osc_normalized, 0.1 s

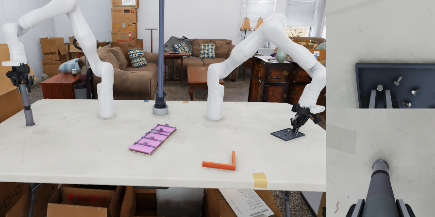R 228 -726 207, 0 1 -100, -11 -99 -1, 38. L 274 726 30, -17 -11 -98, 52 -85 0, 8. Camera 1581 91 585, -94 -4 -33, -5 100 0

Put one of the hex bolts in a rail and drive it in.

[0.000, 0.000, 0.000, 0.000, 0.000, 0.000, 0.34, 0.000, 0.000, 0.000, 0.000, 0.000, 0.000, 0.75]
